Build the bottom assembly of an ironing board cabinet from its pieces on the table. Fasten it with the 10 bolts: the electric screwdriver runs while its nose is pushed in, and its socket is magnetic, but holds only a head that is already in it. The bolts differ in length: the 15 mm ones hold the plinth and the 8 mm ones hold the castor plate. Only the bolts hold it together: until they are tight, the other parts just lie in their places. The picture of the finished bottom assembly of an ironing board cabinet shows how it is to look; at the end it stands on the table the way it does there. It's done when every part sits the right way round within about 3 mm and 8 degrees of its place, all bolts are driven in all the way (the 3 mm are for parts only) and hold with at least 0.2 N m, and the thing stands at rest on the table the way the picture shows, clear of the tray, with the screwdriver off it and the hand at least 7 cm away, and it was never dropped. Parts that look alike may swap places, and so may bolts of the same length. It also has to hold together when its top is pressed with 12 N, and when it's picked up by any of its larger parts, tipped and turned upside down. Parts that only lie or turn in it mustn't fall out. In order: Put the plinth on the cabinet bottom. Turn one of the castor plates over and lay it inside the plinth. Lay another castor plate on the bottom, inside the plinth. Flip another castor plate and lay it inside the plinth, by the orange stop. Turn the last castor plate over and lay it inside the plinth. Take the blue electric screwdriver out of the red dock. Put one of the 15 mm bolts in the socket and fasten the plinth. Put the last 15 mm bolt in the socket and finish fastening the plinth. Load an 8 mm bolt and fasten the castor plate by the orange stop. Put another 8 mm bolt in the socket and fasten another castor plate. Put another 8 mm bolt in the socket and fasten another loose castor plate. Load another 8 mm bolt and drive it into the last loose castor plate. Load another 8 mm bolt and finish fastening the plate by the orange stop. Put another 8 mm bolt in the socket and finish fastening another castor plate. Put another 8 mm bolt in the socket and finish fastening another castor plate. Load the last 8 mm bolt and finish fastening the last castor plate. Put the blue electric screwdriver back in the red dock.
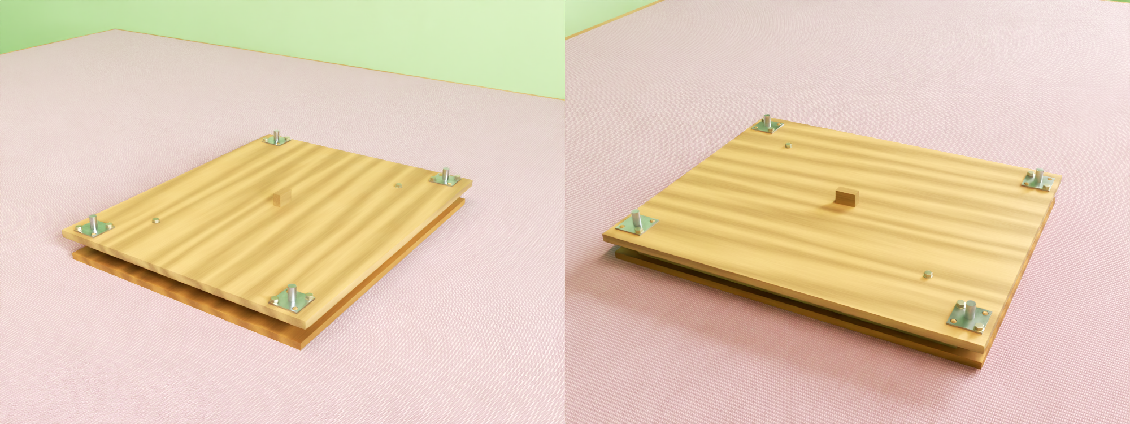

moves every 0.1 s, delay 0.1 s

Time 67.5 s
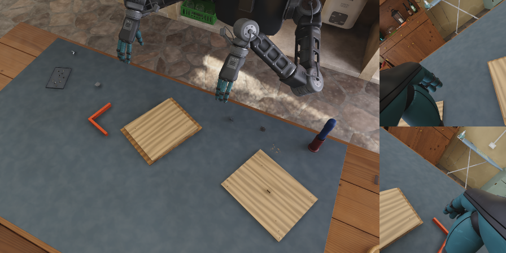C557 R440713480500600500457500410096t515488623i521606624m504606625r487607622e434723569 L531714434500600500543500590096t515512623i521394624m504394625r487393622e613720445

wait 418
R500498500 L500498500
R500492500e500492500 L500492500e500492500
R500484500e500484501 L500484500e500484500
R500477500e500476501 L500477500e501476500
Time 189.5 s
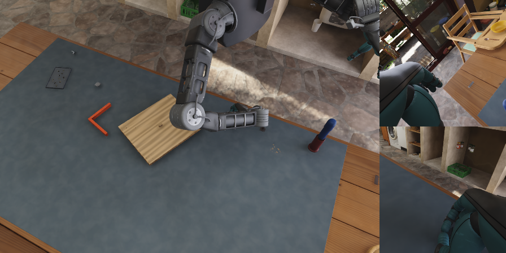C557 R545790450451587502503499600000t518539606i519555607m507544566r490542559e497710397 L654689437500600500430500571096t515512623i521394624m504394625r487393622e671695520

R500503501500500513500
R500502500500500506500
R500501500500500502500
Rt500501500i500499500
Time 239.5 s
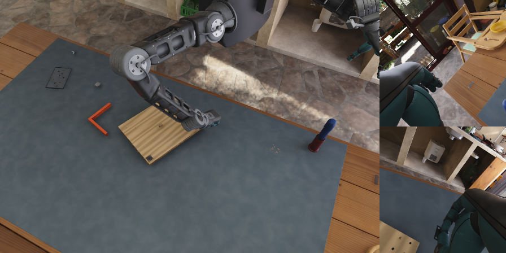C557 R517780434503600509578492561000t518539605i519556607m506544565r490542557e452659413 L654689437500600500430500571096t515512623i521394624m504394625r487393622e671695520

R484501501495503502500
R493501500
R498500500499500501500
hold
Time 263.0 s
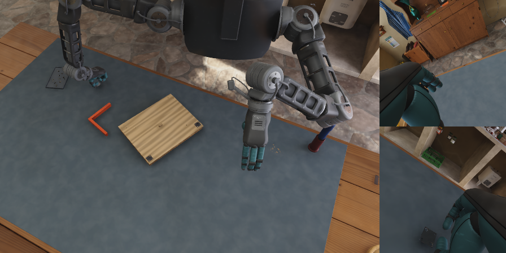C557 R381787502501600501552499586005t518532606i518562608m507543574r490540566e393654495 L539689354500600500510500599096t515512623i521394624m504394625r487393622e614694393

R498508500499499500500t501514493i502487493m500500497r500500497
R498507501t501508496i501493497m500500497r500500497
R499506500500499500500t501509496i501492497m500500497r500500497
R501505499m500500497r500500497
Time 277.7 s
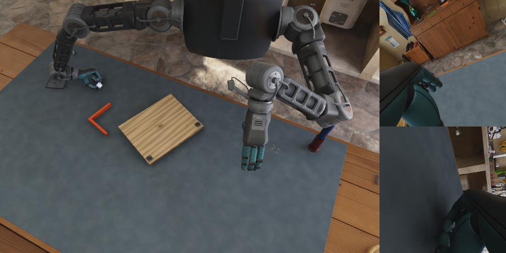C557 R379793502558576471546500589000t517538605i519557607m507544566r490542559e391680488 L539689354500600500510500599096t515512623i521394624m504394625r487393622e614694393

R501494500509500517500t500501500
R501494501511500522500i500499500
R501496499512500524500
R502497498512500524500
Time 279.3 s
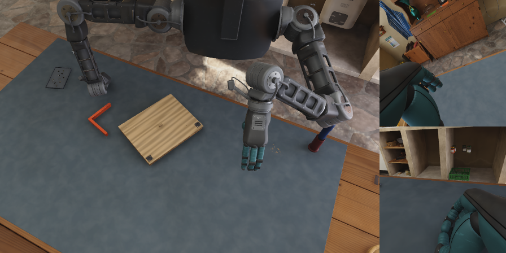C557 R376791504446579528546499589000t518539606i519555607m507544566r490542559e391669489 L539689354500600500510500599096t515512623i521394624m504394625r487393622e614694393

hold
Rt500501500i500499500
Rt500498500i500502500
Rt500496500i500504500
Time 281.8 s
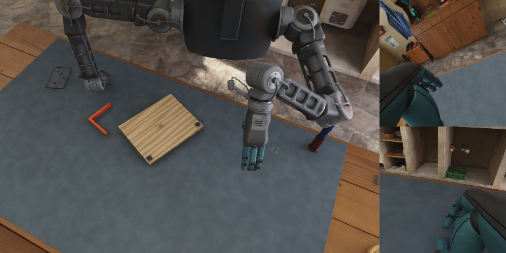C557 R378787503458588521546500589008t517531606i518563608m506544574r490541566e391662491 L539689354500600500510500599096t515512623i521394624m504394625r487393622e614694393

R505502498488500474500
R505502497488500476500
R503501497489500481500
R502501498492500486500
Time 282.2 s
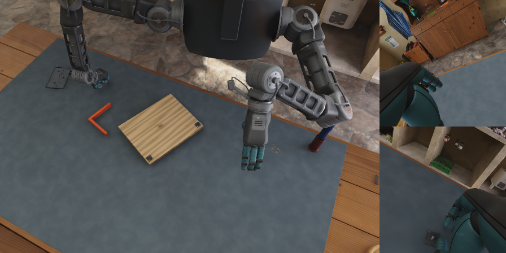C557 R382788501491599505546500589008t517531606i518563608m506544574r490541566e392656494 L539689354500600500510500599096t515512623i521394624m504394625r487393622e614695393

R502501499
hold
hold
hold
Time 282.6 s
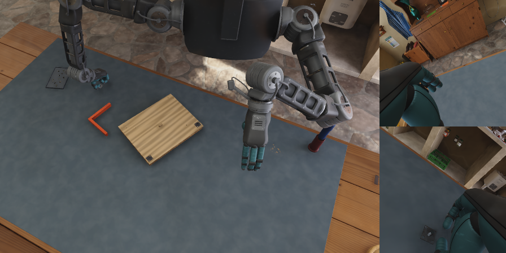C557 R383788500500600500546500589008t517531606i518563608m506544574r490541566e393655495 L539689354500600500510500599096t515512623i521394624m504394625r487393622e614695393

hold
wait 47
R499501501500508499500
R497503502500517499500
R496504502500524500500
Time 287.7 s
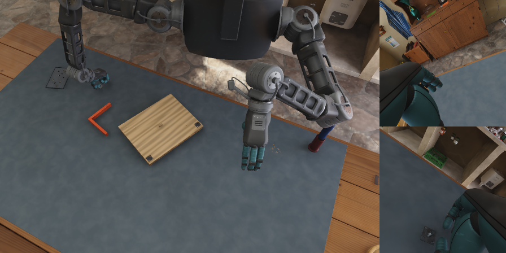C557 R382789501501600500552500585008t517531606i518563608m506544574r490541566e393656495 L539689354500600500510500599096t515512623i521394624m504394625r487393622e614695393

R496504502500527500500
R496504503500529500500
R495504503500529500500
R496505502500524500500
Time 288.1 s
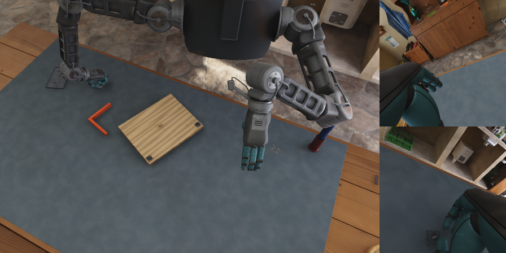C557 R381790502501600500581499559008t517531606i518563608m506544574r490541566e392659495 L539689354500600500510500599096t515512623i521394624m504394625r487393622e614695393

R497507501500518499500
R499509500500511499500
R500509501t500503500i500496500
R501507500t500502499i500498499
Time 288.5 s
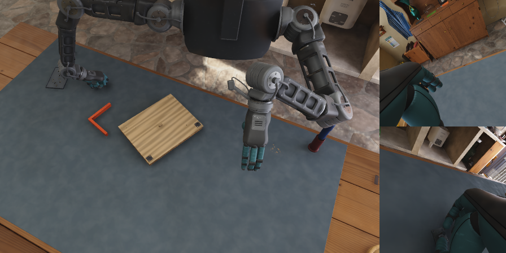C557 R380793502502600500592499539007t517531606i518563608m506544574r490541566e391663494 L539689354500600500510500599096t515512623i521394624m504394625r487393622e614695393

Rt500504498i500496498m500500497r500500497
R500501500
Rm500500497r500500497
Rt500502500i500499500m500500497r500500497
Ri500499500m500500497r500500497
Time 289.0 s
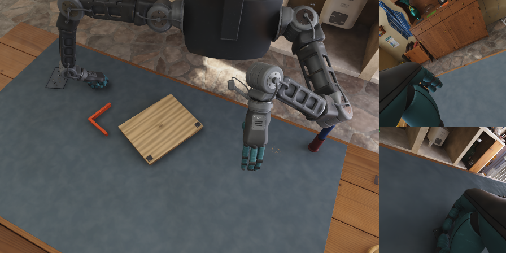C557 R380795502501600500592499539001t517535605i518559606m506544571r490541563e391665493 L539689354500600500510500599096t515512623i521394624m504394625r487393622e614695393

Ri500498500m500500497r500500497
Rt500501500m500500497r500501497
Rt500502500i500498500m500500497
Rm500501498
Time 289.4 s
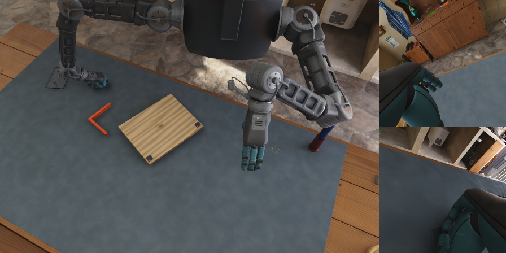C557 R380794502501600500592499539000t517537605i519557606m506544567r490541559e391665493 L539689354500600500510500599096t515512623i521394624m504394625r487393622e614695393

Rt500502500r500501499
Ri500499500
Ri500498500
Rt500502499
hold
Rt501503499
Ri500498499
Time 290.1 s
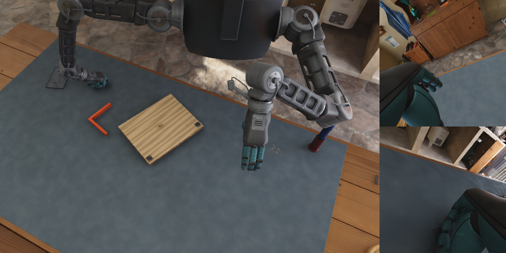C557 R380794502501600500592499539000t517538605i519556607m506545565r490542557e391665493 L539689354500600500510500599096t515512623i521394624m504394625r487393622e614695393

hold
hold
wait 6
R500500500
R500495500
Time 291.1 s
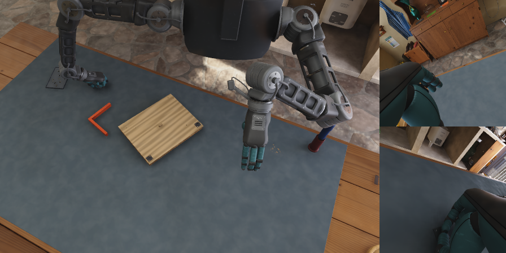C557 R380794502501600500592499539000t518538605i519556606m506545565r490542557e391665493 L539689354500600500510500599096t515512623i521394624m504394625r487393622e614695393

R500488500
R500482500
R500480500
R500483500
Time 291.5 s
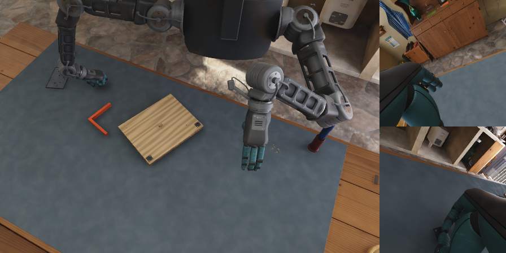C557 R380790502501600500592499539000t518538605i519556607m506545565r490542557e392661495 L539689354500600500510500599096t515512623i521394624m504394625r487393622e614695393

R500487500
R500493500
hold
hold
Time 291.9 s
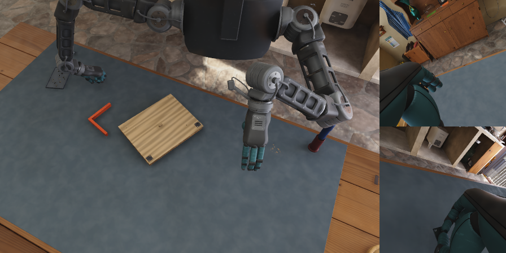C557 R380785502501600500592499539000t518538605i519556607m506545565r490542557e393656497 L539689354500600500510500599096t515512623i521394624m504394625r487393622e614695393

Rt500502499
hold
hold
hold
hold
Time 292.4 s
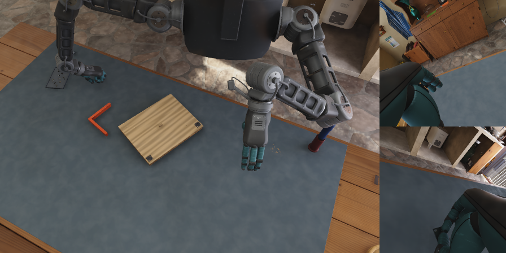C557 R380785502501600500592499539000t518538605i519556607m506545565r490542557e393656497 L539689354500600500510500599096t515512623i521394624m504394625r487393622e614695393

hold
hold
hold
hold
hold
hold
hold
hold
hold
hold
hold
hold
hold
hold
Ri500497499
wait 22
Rt500502500
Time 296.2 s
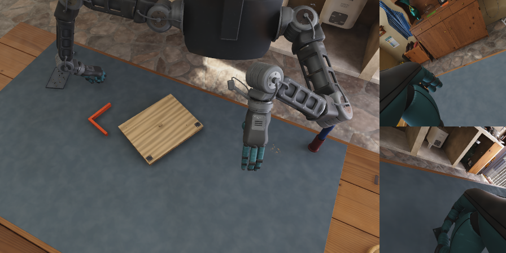C557 R380785502501600500592499539000t518538605i519556607m506545565r490542557e393656497 L539689354500600500510500599096t515512623i521394624m504394625r487393622e614695393

hold
Ri501497498
Rt500503499
hold
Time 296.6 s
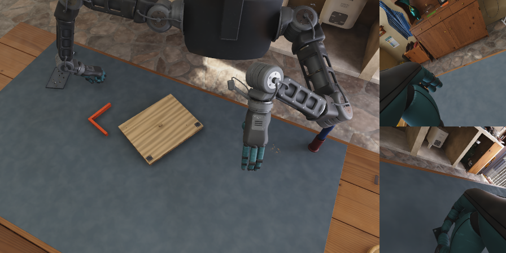C557 R380785502501600500592499539000t517538606i519556607m506545565r490542557e393656497 L539689354500600500510500599096t515512623i521394624m504394625r487393622e614695393

Ri500497499
hold
hold
hold
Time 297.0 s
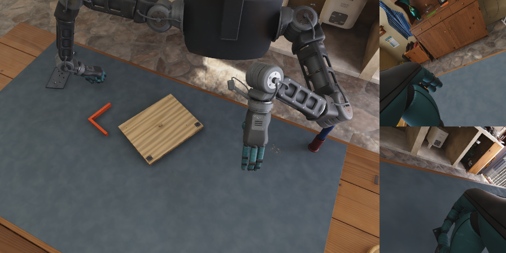C557 R380785502501600500592499539000t517538606i519556607m506545565r490542557e393656497 L539689354500600500510500599096t515512623i521394624m504394625r487393622e614695393

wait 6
R500500499
R504498493500498498500
R510495484501495495500
R516493473502490492500
R520492463502486491500
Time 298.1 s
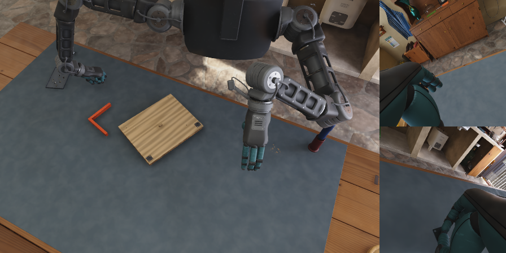C557 R382784499504600501591496542000t517538606i519556607m506545565r490542557e393656496 L539690354500600500510500599096t515512623i521394624m504394625r487393622e614695393

R524493456502484491500
R527495454502482492500
R530496454502481493500
R530496454502480495500
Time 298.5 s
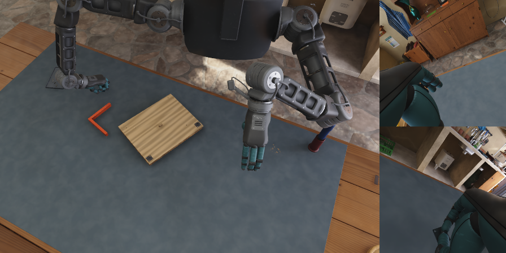C557 R392781482516599506578484561000t517538606i519556607m506545565r490542557e392659493 L539689354500600500510500599096t515512623i521394624m504394625r487393622e614695393

R530498454501480498500
R531499454499480500500
R532500455498479501500
R533500455496479503500
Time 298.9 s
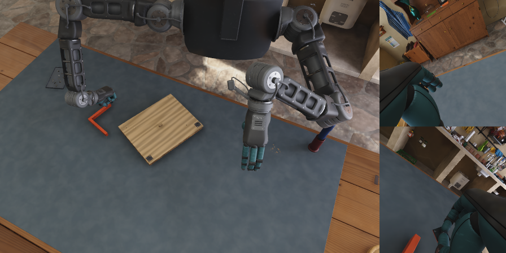C557 R404779464517598512556480580000t517538606i519556607m506545565r490542557e391667488 L539689354500600500510500599096t515512623i521394624m504394625r487393622e614695393

R533501454495479504500
R532500455494479505500
R529501460493481506500
R525503466492483506500
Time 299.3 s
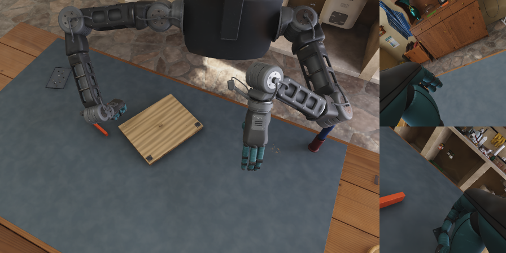C557 R417779445509599510530488595000t517538606i519556607m506545565r490542557e391679481 L539689354500600500510500599096t515512623i521394624m504394625r487393622e614695393

R519503477494488504500
R513502485496492502500
R506501493498496502500
hold
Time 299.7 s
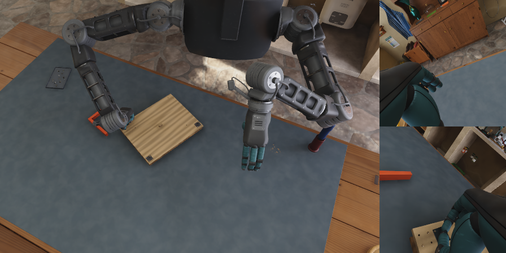C557 R425780434501600502512498599000t517538606i519556607m506545565r490542557e392687475 L539689354500600500510500599096t515512623i521394624m504394625r487393622e614695393

R500500500499500500500
hold
hold
hold
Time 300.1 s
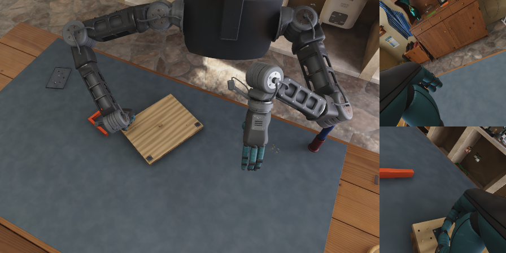C557 R425781433500600501511499599000t517538606i519556607m506545565r490542557e392687474 L539689354500600500510500599096t515512623i521394624m504394625r487393622e614695393

hold
Rt501503498
hold
Rt501503499
hold
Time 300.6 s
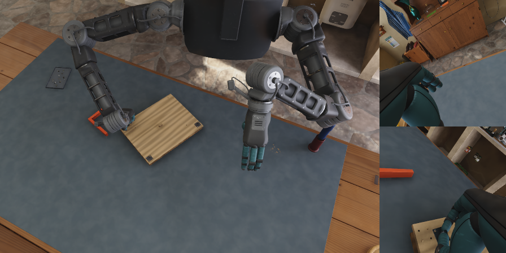C557 R425781433500600501511499599000t517538606i519556607m506545565r490542557e392687474 L539689354500600500510500599096t515512623i521394624m504394625r487393622e614695393

hold
hold
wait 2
R497503501501501500500
R491508502501503500500
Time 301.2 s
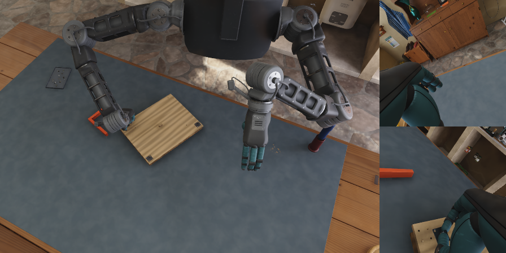C557 R425781433500600501511499599000t517538606i519556607m506545565r490542557e392687474 L539689354500600500510500599096t515512623i521394624m504394625r487393622e614695393

R489511503500504500500
R490510503
R494509502500502500500
R497508500e500500496
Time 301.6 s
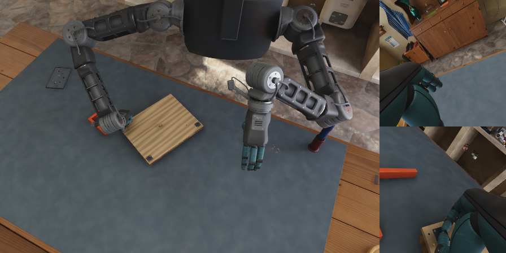C557 R421785434501600501515499599000t517538606i519556607m506545565r490542557e392688475 L539689354500600500510500599096t515512623i521394624m504394625r487393622e614695393

R499505500
hold
R500500500
hold
hold
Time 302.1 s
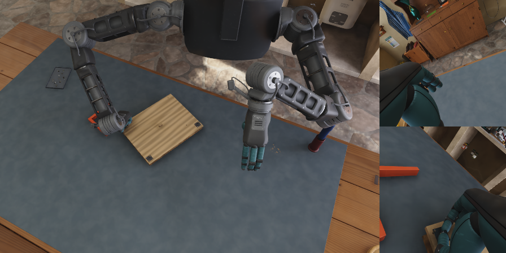C557 R421786434501600501516498599000t517538606i519556607m506545565r490542557e392688474 L539689354500600500510500599096t515512623i521394624m504394625r487393622e614695392

R500500500
R500501500
R500502500
R501503500
R501504501
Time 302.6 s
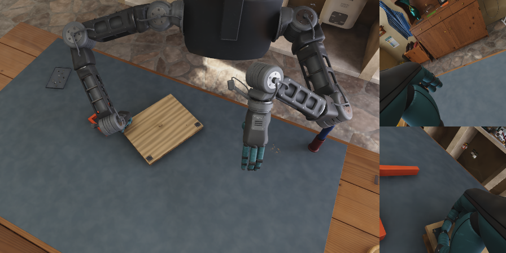C557 R421787434501600501516499599000t517538606i519556607m506545565r490542557e393688474 L539689354500600500510500599096t515512623i521394624m504394625r487393622e614695392

R500504501
R500504501t500503498
R500500500i500498500
hold
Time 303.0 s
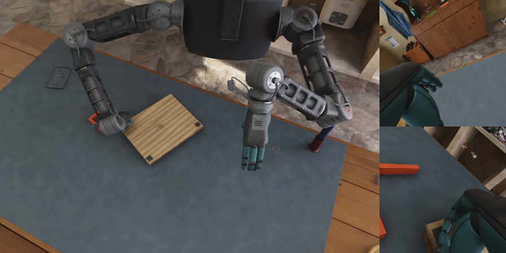C557 R421788434501600501516499599000t518539605i519554606m506545565r490542557e393689473 L539689354500600500510500599096t515512623i521394624m504394625r487393622e614695392

hold
Rt500502500i500499500
R500500500
Ri500498499
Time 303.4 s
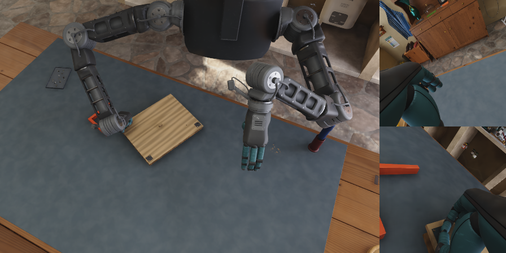C557 R421788434501600501516498599000t517540605i519553606m506545565r490542557e393689473 L539689354500600500510500599096t515512623i521394624m504394625r487393622e614695392

Rt501503499
hold
hold
hold
